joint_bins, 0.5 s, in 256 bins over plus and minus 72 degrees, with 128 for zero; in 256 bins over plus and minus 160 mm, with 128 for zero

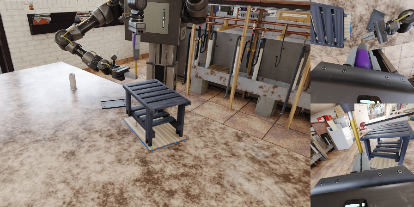R joints 57 40 -117 119 25 3 -135, 367 2 183, 17 98 -9, 99 -17 0, 2. L joints 125 2 -102 122 -62 22 -13, 369 10 355, 3 -3 -100, -71 -71 0, 33. Torso joints 783. Base. Camera 1478 517 624, -85 -30 -44, -35 94 3

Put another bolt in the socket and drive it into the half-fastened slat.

128 128 128 128 128 128 128 0 129 129 129 127 128 130 127 0 128 128 128 128
